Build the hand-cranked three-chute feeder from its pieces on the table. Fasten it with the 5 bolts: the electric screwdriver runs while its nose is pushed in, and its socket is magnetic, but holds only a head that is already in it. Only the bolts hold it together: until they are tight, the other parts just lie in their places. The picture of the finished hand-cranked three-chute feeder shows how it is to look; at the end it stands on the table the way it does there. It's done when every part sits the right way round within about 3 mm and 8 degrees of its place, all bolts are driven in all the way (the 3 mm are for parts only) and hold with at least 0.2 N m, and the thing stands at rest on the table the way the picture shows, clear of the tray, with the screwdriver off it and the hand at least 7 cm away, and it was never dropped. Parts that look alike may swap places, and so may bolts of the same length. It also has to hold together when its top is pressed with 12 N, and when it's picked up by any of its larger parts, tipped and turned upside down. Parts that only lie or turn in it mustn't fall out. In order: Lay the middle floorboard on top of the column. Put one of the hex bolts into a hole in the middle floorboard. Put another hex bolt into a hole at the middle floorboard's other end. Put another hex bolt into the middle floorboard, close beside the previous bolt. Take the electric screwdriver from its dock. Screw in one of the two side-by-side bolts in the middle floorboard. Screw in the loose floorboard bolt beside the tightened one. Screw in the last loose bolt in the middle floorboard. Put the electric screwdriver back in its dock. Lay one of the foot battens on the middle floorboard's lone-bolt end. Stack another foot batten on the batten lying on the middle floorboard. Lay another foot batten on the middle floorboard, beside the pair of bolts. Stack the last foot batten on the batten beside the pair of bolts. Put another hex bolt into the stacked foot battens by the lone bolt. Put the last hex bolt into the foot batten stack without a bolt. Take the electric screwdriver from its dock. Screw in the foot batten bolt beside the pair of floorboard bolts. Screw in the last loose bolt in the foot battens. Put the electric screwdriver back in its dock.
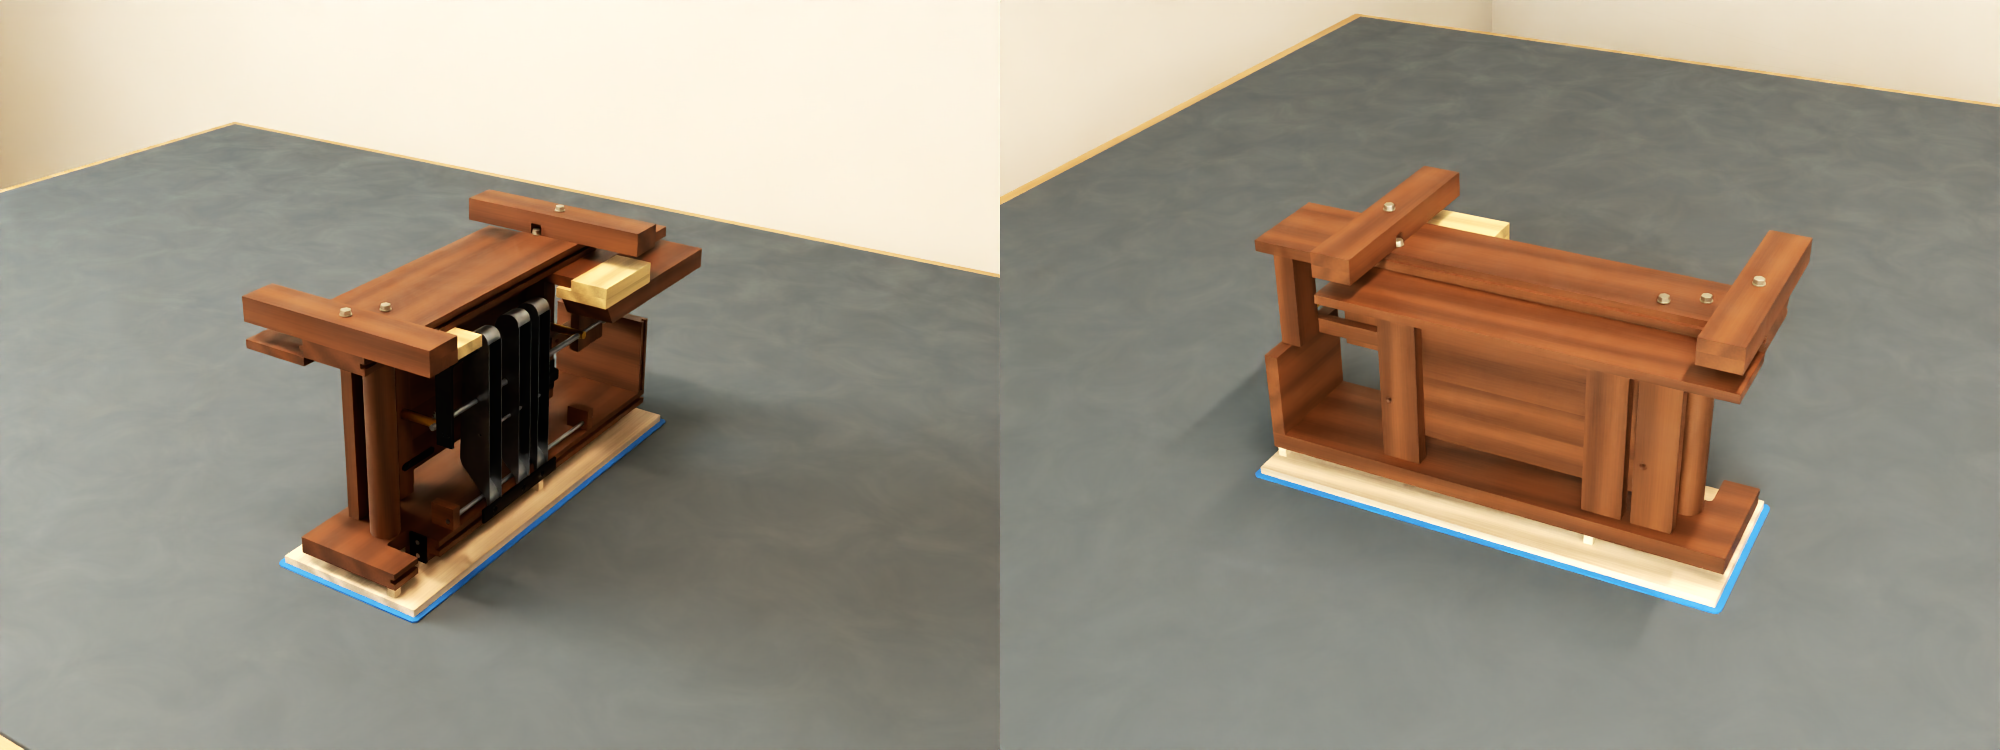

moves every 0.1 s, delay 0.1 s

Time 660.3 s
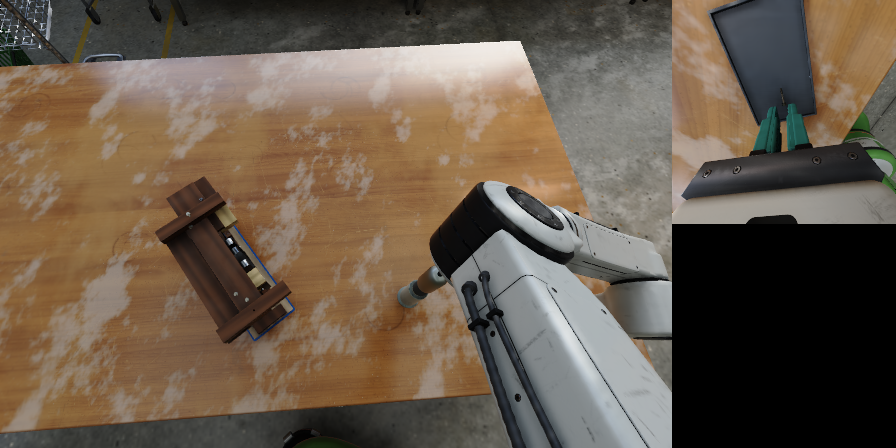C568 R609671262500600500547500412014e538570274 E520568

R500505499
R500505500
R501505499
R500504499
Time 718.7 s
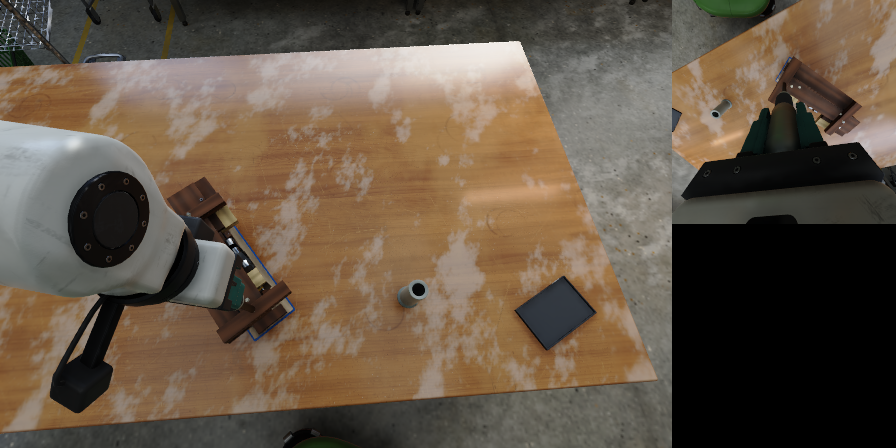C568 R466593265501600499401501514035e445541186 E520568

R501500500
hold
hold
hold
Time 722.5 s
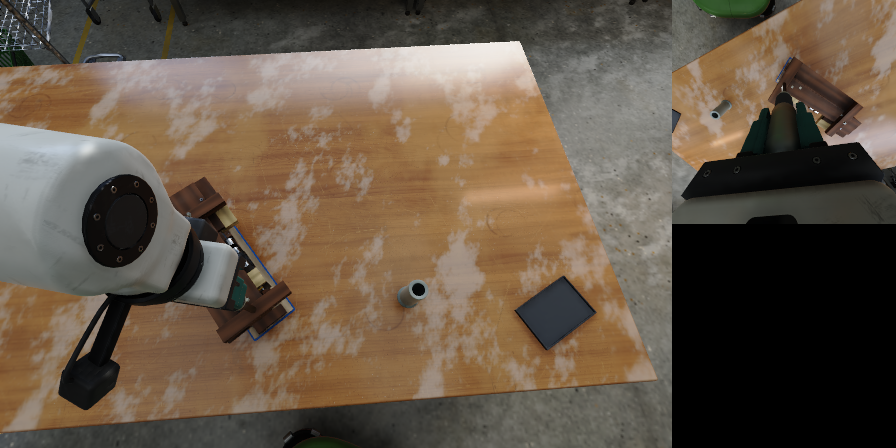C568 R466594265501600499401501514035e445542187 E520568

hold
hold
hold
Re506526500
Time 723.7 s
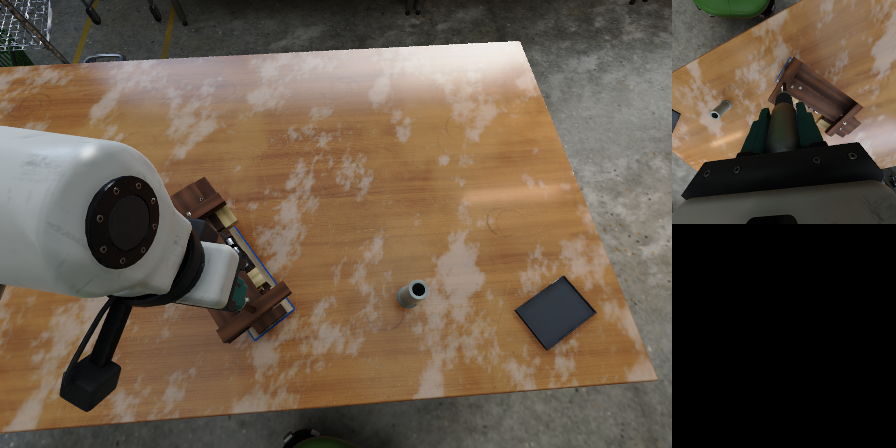C568 R466594265500600499401500514035e447548187 E520568

R501503500
R501503500
R501504500
hold
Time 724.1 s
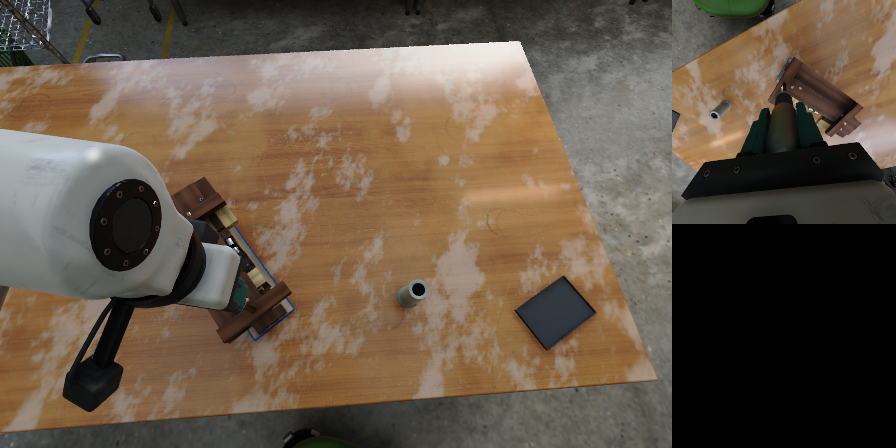C568 R466595265500600499401500514035e447548186 E520568

R500504500
hold
hold
R501504499
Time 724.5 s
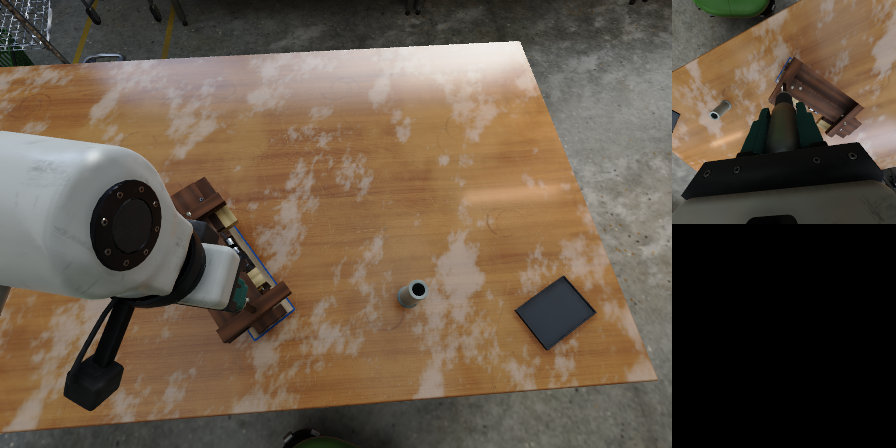C568 R466595265500600499401501514035e447549186 E520568

hold
R501504500
hold
hold
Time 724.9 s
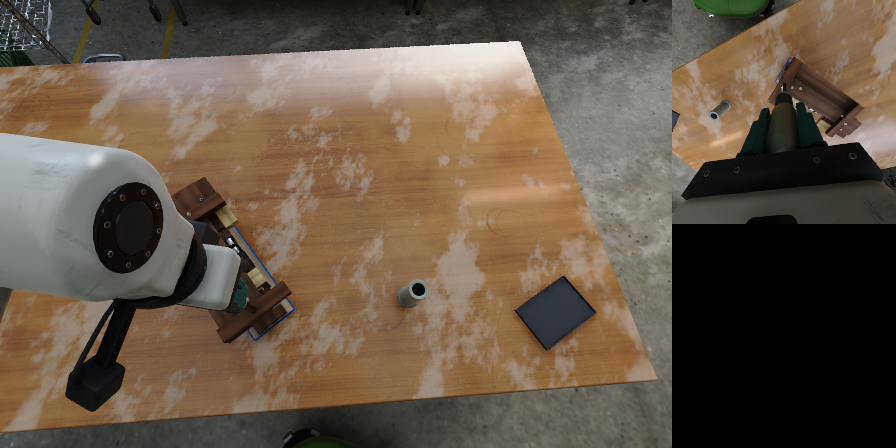C568 R466595265500600499401500514035e447549186 E520568

R500504500
hold
R500505500
R501504499
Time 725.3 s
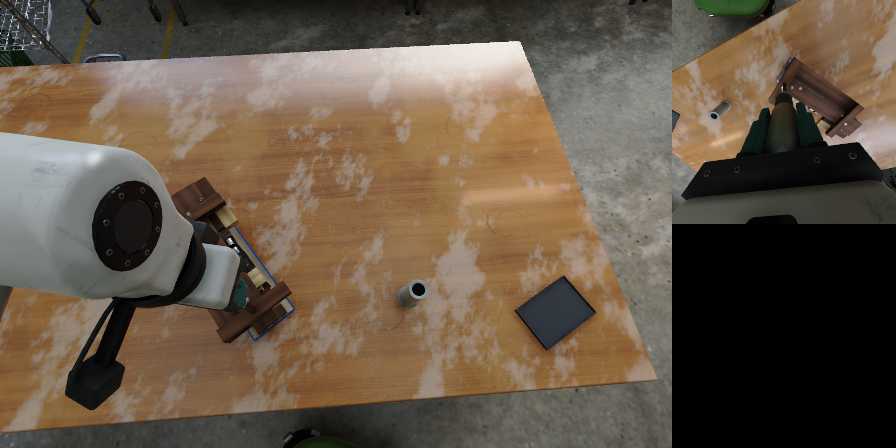C568 R466595265501600499401501514035e447549186 E520568

hold
R501504500
hold
R501505500
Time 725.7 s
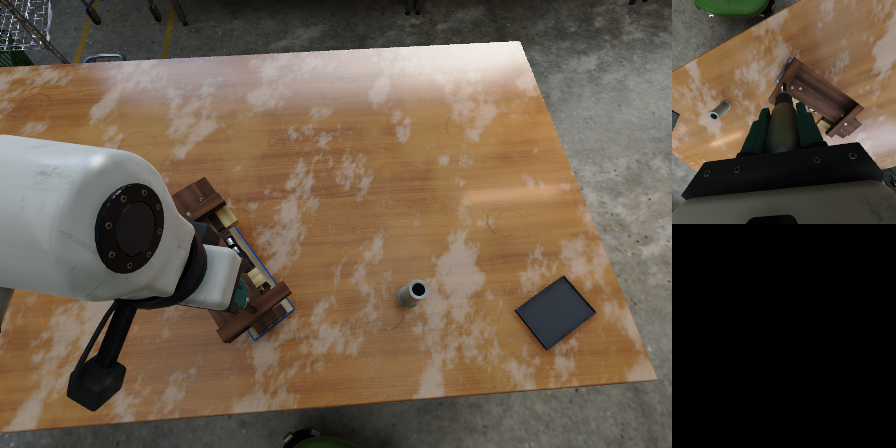C568 R466595265500600499401500514035e447549186 E520568

hold
R500504500
R500504500
hold
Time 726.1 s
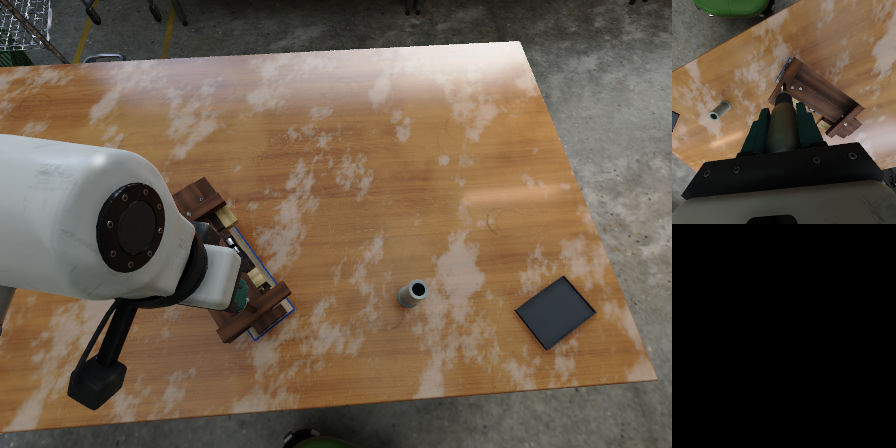C568 R466596265500600499401501514035e447549186 E520568

hold
R501504500
hold
R501504500
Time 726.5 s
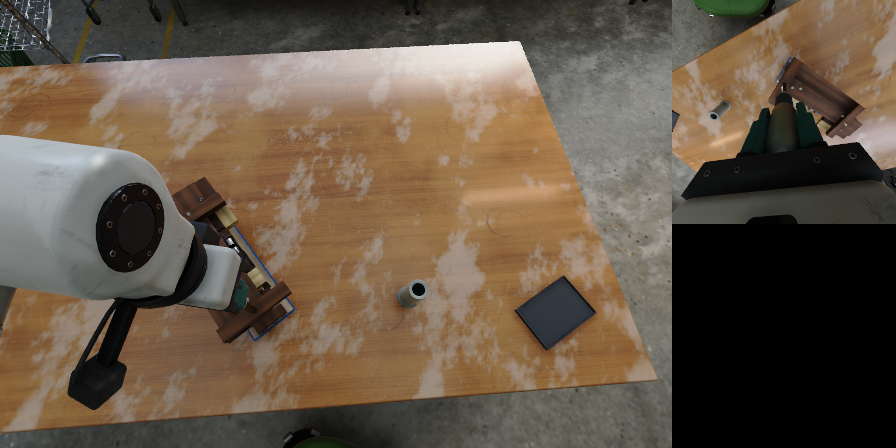C568 R466596265500600499401500514035e447549186 E520568

hold
R500505500
hold
R501504500
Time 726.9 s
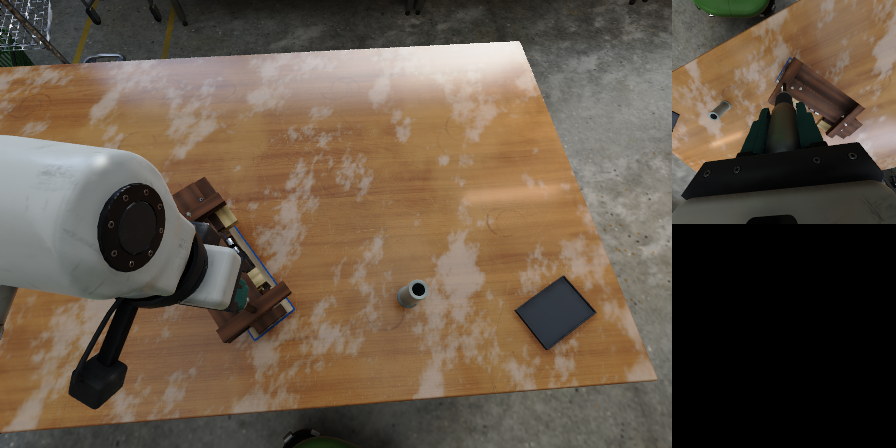C568 R466596265501600499401501514035e447549187 E520568

hold
hold
R500504500
hold
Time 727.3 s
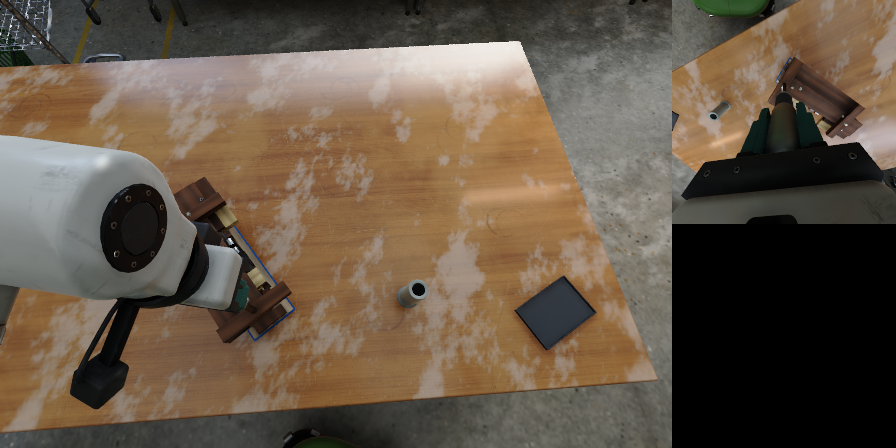C568 R466596265500600499401500514035e447549186 E520568

hold
R501504500
hold
hold
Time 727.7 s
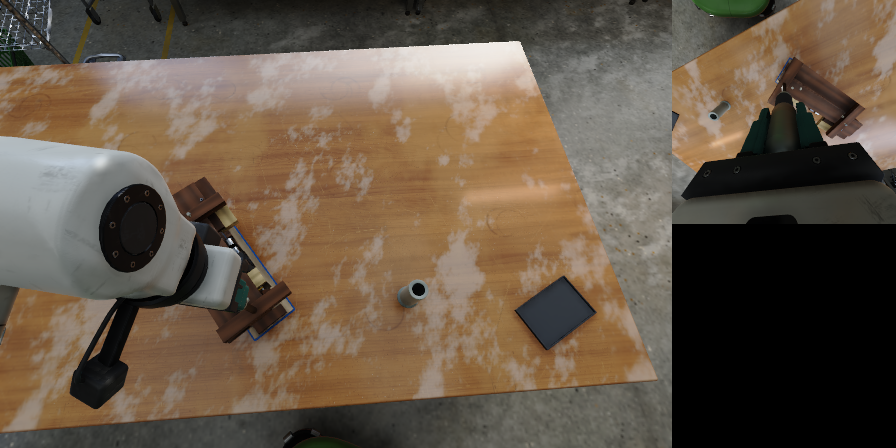C568 R466596265500600499401500514035e447549186 E520568

hold
R500504500
hold
Re531578513
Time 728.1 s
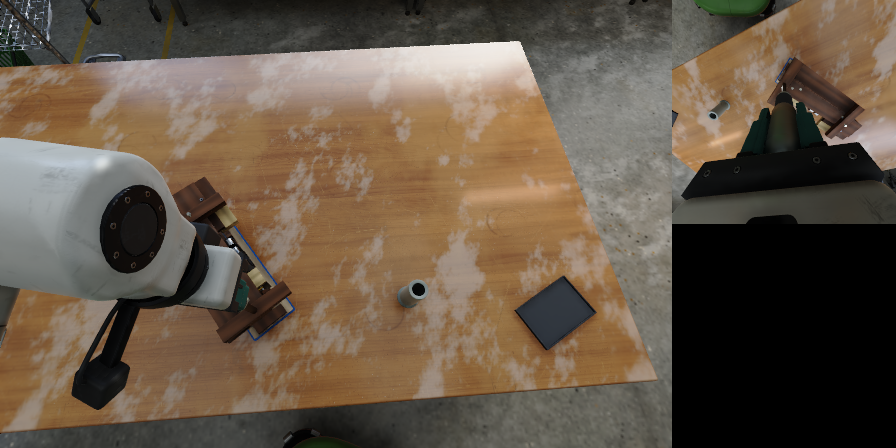C568 R466596265501600499401501513035e447549186 E520568

R501504500
hold
R500502498
R500500500
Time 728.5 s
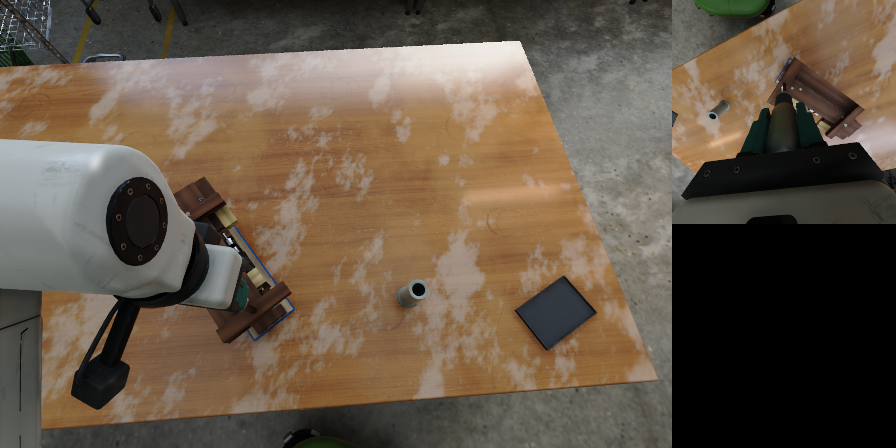C568 R466596265500600499401500513035e454568190 E520568

hold
R501503500
R501504500
R500504500
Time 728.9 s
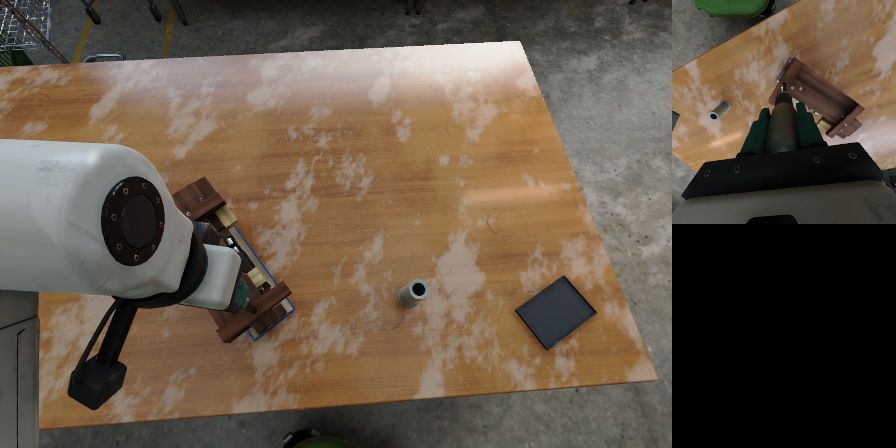C568 R466596265500600499401501514035e454568190 E520568

hold
hold
R501503500
hold
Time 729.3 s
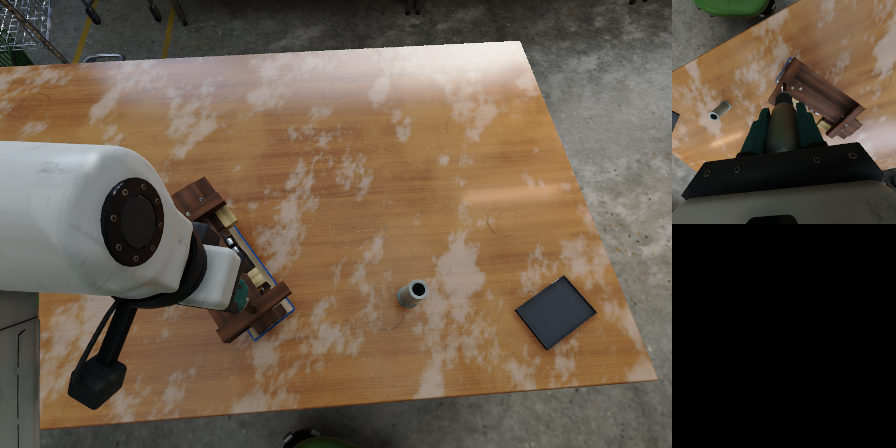C568 R466596265501600499401501514035e454568190 E520568

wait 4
R501502500
R501500500e497494498
R501498500e495490497
R500498500e495490497
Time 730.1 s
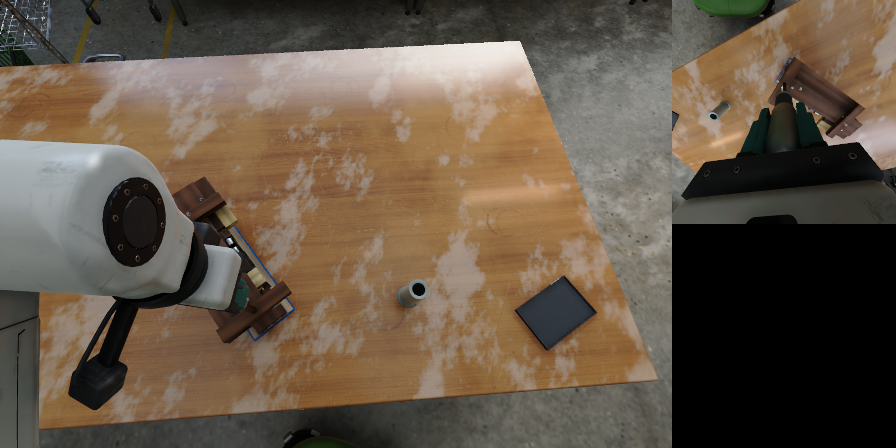C568 R466596265500600499401500514035e454567190 E520568

R500499500e495491498
R500499500e495491497
R500500500e496491497
R500501500e497491497
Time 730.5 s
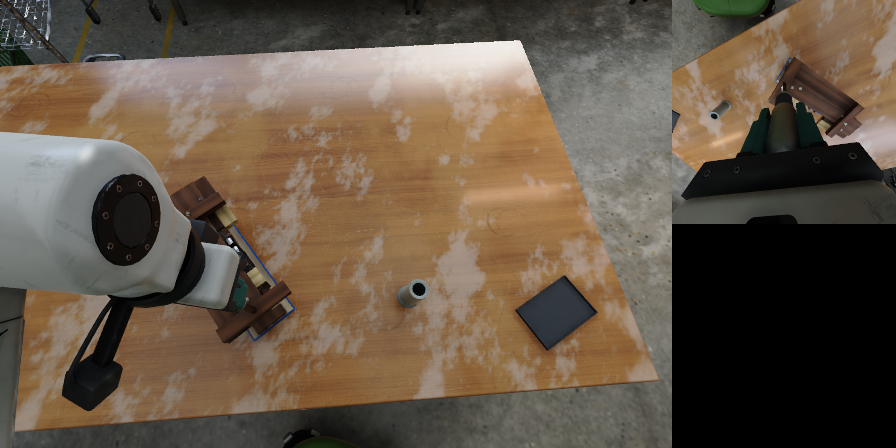C568 R466594265501600499401501514035e452562189 E520568

R500503500e497492497
R500504500e497493497
R501504500e497493497
R501504500e497493498
